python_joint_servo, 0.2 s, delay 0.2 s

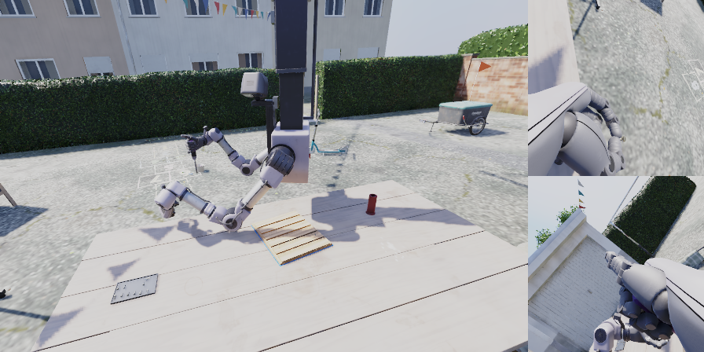R joints 46 4 99 87 -83 53, 564 -33 353, -46 89 1, 89 46 3, 0, tips 65 96 80, 21 36 68, 5 32 63, -11 31 62, -28 43 72. L joints 35 10 91 48 -95 61, 615 176 79, -14 -89 -44, -80 -16 57, 0, tips 16 -41 107, 21 -52 109, 5 -44 67, -12 -41 59, -27 -39 54. Torso joints 292. Base. Camera -74 1190 734, 17 -90 -41, -98 -17 -5
right.servo_j([0.798, 0.072, 1.719, 1.526, -1.440, 0.932])
right.gripper.move(0.000)
right.move_thumb(0.065, 0.096, 0.080)
right.move_index(0.021, 0.036, 0.068)
right.move_middle(0.005, 0.032, 0.063)
right.move_ring(-0.011, 0.031, 0.062)
right.move_little(-0.028, 0.043, 0.072)
left.servo_j([0.604, 0.179, 1.580, 0.843, -1.665, 1.067])
left.gripper.move(0.000)
left.move_thumb(0.016, -0.041, 0.107)
left.move_index(0.021, -0.052, 0.109)
left.move_middle(0.005, -0.044, 0.067)
left.move_ring(-0.012, -0.041, 0.059)
left.move_little(-0.027, -0.039, 0.054)
torso.move(0.292)
base.move(0.000, 0.000, 0.000)

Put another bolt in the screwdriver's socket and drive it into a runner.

right.servo_j([0.824, -0.054, 1.662, 1.442, -1.491, 0.892])
right.move_thumb(0.064, 0.096, 0.080)
right.move_index(0.021, 0.038, 0.063)
right.move_middle(0.005, 0.036, 0.057)
right.move_ring(-0.011, 0.033, 0.058)
right.move_little(-0.028, 0.044, 0.071)
left.servo_j([0.581, 0.033, 1.525, 0.996, -1.552, 1.002])
left.move_thumb(0.016, -0.043, 0.107)
left.move_index(0.021, -0.048, 0.107)
left.move_little(-0.028, -0.039, 0.053)
